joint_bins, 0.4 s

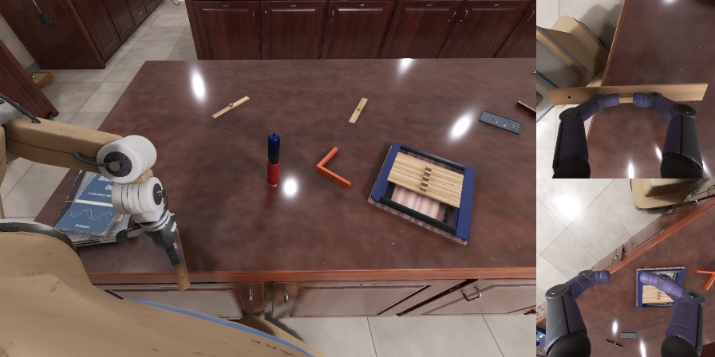R joints 136 36 -129 86 -84 36 49, 414 -366 367, 0 0 -100, 17 99 0, 39, tips 0 -28 130, 0 27 131. L joints 60 70 -94 131 -70 -30 18, 200 365 60, 0 0 -100, 62 79 0, 13, tips 0 15 129, 0 -14 130. Torso joints 544. Base. Head 28 50. Camera 86 37 649, 56 30 -77, 47 -88 0

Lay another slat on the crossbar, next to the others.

126 128 126 124 129 128 124 78 128 128 128 128 128 128 130 124 128 128 124 128 133 0 128 128 128 128 128 128 128 144 105 117 128 128
